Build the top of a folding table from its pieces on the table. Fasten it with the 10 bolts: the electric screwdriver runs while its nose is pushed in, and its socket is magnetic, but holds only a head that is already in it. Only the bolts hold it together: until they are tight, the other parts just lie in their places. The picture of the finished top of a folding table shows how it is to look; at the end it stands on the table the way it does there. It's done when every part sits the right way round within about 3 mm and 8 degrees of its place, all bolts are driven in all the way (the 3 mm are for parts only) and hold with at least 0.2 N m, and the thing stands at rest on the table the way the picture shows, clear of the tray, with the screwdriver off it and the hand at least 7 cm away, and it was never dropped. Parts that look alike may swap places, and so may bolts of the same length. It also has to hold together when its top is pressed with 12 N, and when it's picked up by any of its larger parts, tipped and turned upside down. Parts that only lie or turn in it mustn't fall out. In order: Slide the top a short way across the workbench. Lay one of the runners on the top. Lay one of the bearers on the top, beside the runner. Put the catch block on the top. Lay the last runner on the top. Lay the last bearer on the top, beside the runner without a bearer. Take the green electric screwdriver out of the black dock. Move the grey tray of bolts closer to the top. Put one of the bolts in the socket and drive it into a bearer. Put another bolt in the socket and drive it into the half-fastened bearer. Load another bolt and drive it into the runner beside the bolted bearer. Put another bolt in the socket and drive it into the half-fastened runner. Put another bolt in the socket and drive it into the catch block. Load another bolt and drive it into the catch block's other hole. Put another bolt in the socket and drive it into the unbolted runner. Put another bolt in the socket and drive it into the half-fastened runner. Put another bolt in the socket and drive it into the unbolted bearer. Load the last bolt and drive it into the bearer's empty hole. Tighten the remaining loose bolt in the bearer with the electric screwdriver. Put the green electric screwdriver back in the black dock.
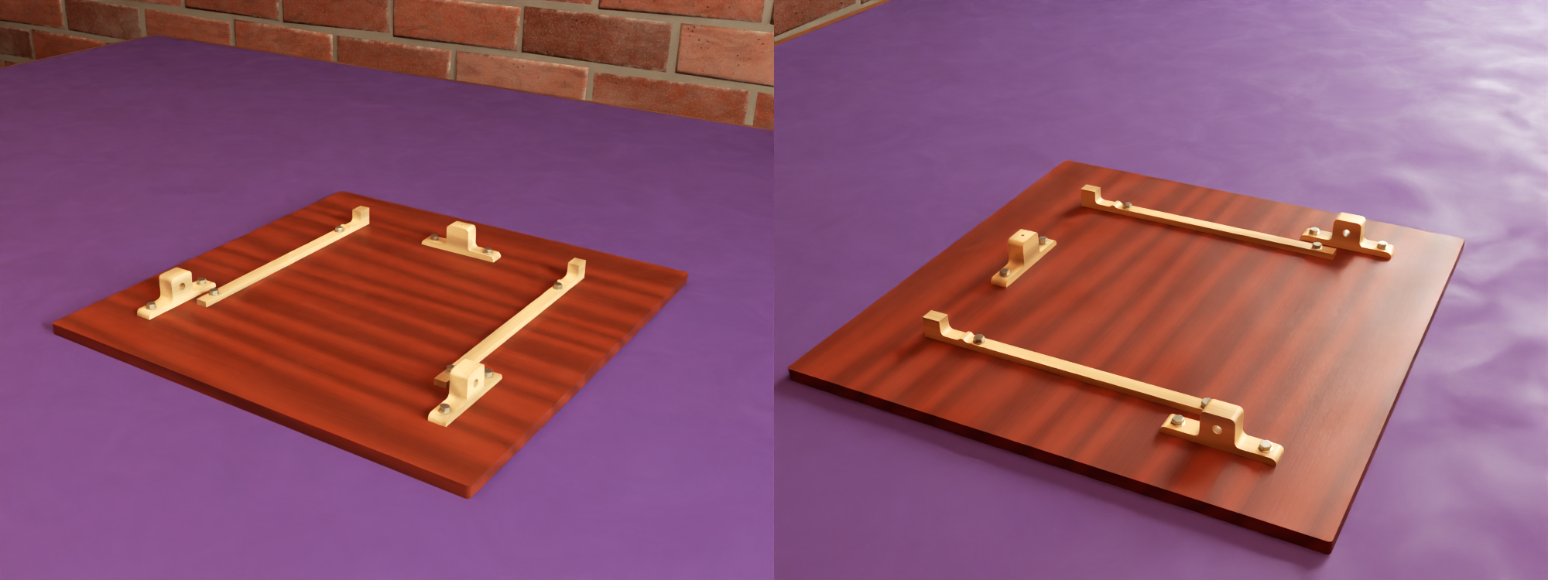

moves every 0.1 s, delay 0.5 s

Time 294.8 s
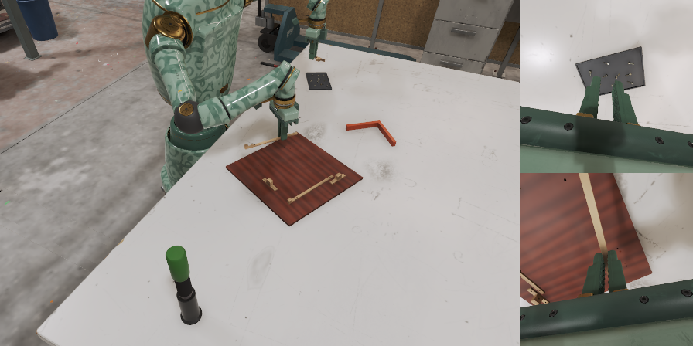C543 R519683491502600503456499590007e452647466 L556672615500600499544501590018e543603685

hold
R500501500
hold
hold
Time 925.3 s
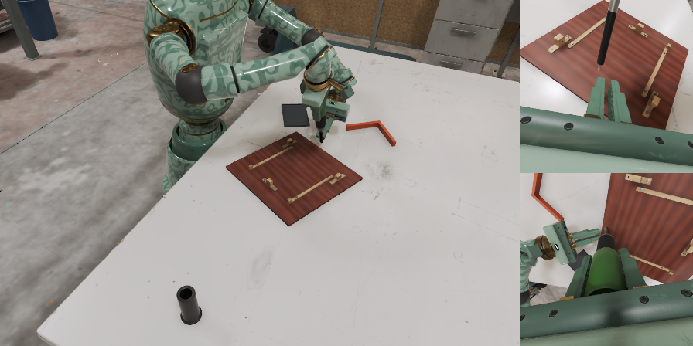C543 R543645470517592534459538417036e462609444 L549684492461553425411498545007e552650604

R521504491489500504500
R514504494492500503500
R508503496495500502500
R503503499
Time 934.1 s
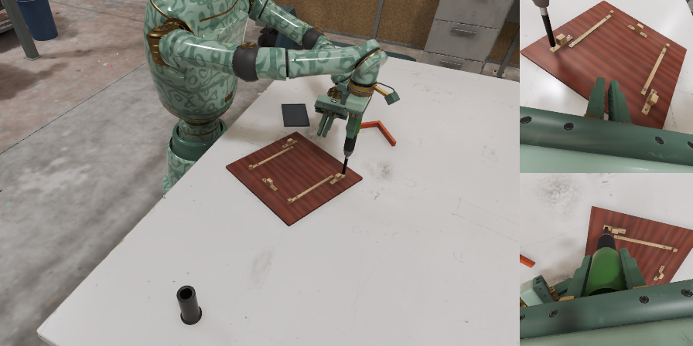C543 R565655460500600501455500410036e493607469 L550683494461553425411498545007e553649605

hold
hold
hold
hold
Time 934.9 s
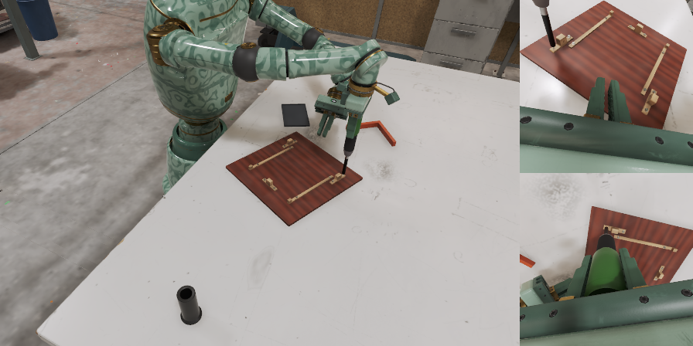C543 R565655460500600500455500410036e493607469 L550683494461553425411498545007e553649605

hold
hold
L499499500500500499493
L499501500
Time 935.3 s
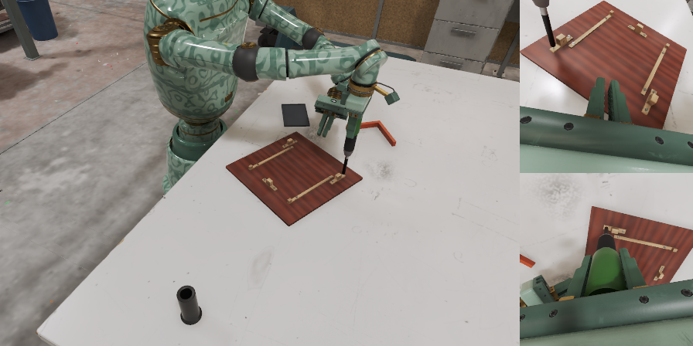C543 R565655460500600500455500410036e493607469 L550683494461553425411498545007e553649605

R499499500 L498504499502500499500
R499501500 L497510497505499497500
R499503500 L496514494508500496500
R500504500 L496518493509500495500
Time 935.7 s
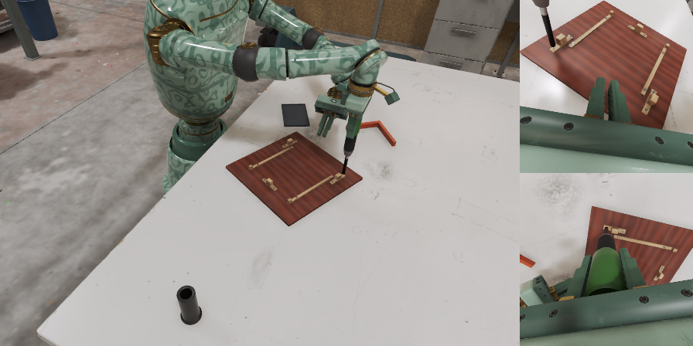C543 R565655460500600500455500410036e493607469 L550683494461553425411498545007e553649605

R500505500499500500500 L496520493509500494500
R500506500 L496519494508500495500
L497516496506500497500
L499511498504500498500
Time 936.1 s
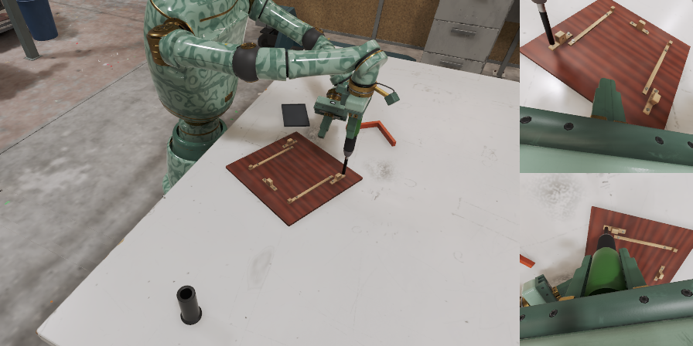C543 R565656460500600501455500410036e493608469 L550685493463557426411499545000e552648603

R500504500 L500507499
L500504499
R500504500
hold
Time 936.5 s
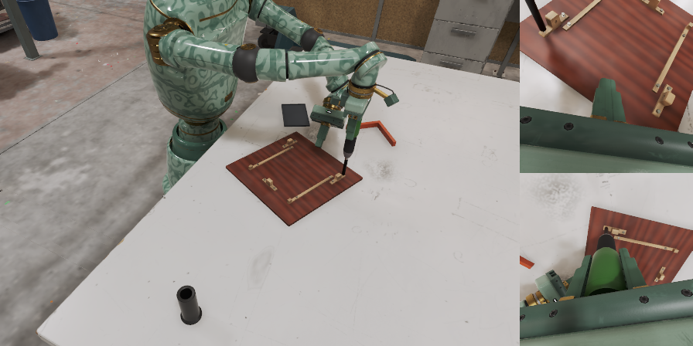C543 R565657461500600500456500410036e493608469 L548693490467568434411500545000e551646596

hold
hold
hold
R500504500
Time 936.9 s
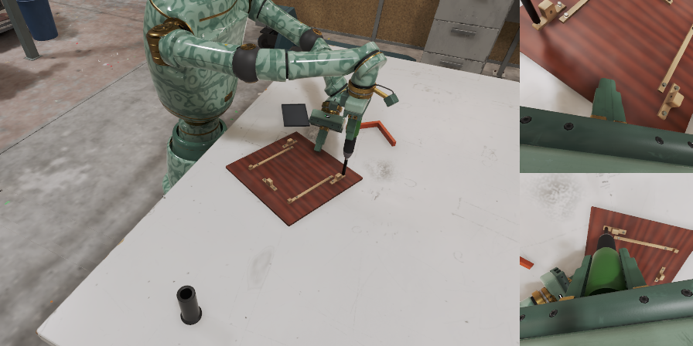C543 R565657461500600500455500410036e493608469 L548696489468570437411500545000e550646594

R500504500
hold
hold
R500504500
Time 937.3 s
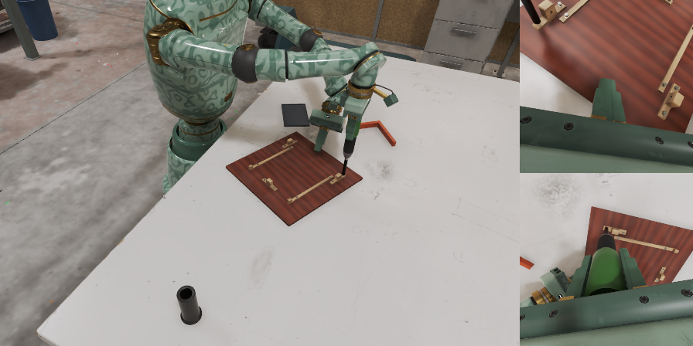C543 R565657461500600500455500410036e493608469 L548696489468570437411500545000e550646594

hold
hold
R500504499
hold
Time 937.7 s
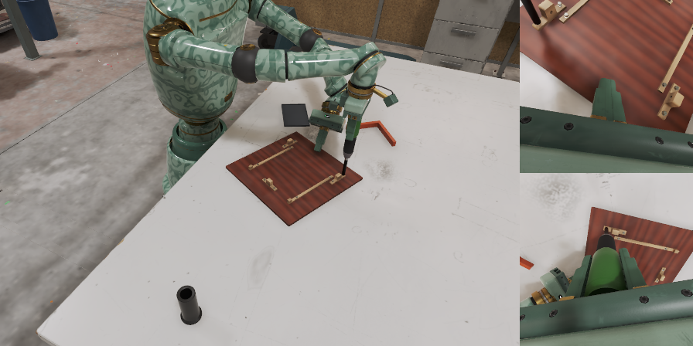C543 R565657461501600500455500411036e493608469 L548696489468570437411500545000e550646594

hold
hold
R500504500
hold
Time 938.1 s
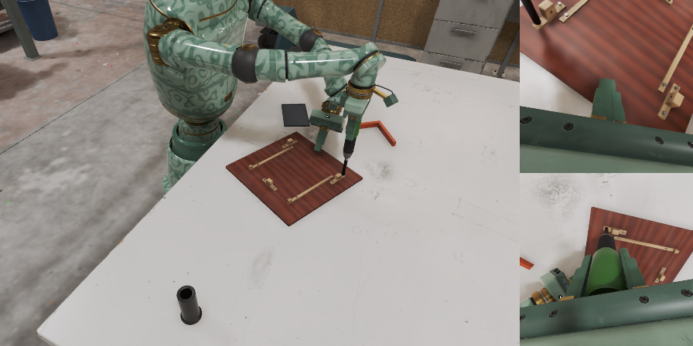C543 R565657461501600500455500411036e493608469 L548696489468570437411500545000e550646594

hold
R500505500
R500505500
hold
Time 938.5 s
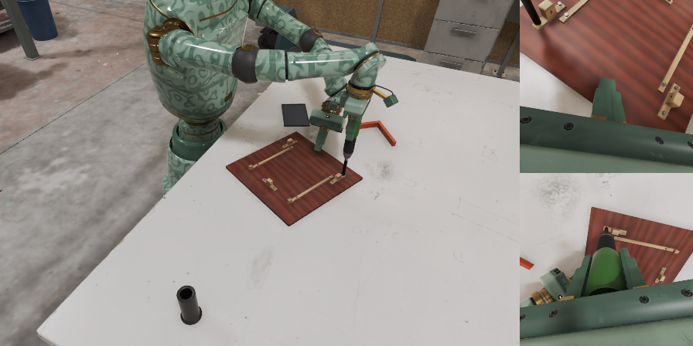C543 R565658461501600500455500411036e493609469 L548696489468570437411500545000e550646594

hold
hold
hold
hold
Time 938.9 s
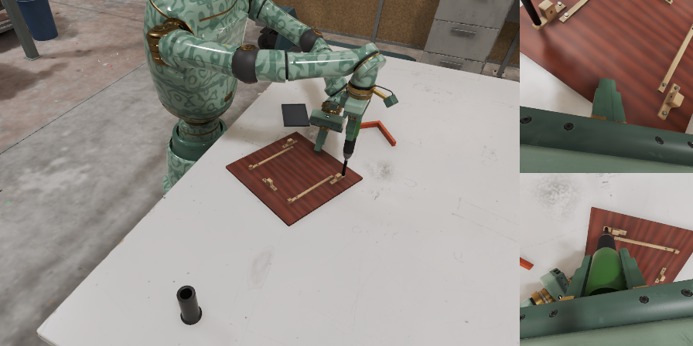C543 R565658461500600500455500411035e493609469 L548696489468570437411500545000e550646594

hold
hold
hold
R500504500500500500500
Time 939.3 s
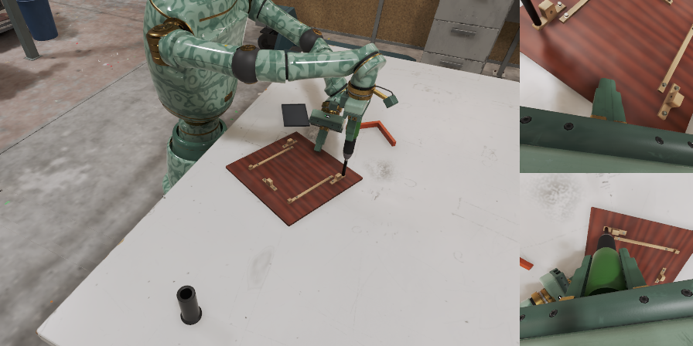C543 R565658461500600500455500411036e493609469 L548696489468570437411500545000e550646594

hold
hold
hold
hold
